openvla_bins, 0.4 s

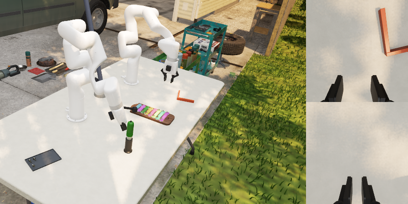R -173 139 1621, 20 78 59, 33 52 -79, 15. L 117 -173 2073, -12 86 49, 90 31 -31, 45. Camera 1010, 12 -86 -49

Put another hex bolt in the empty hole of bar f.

76 151 75 128 178 125 43 128 128 128 128 128 128 128
